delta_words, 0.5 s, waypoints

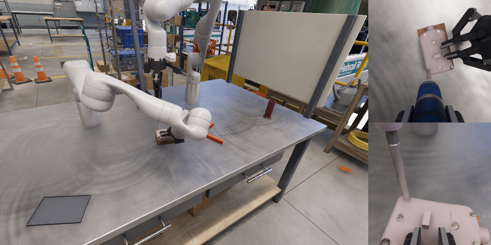R -38 492 721, -32 61 72, 91 -1 41, 19. L -99 311 774, -1 100 -1, 3 -1 -100, 33. Camera 554, 3 52 86, 100 -6 0

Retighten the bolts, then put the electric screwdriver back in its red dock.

R left 2 down 9 away 1 tipaway 0 L right 26 up 46 away 9 ccw 5 tipright 1 close 13
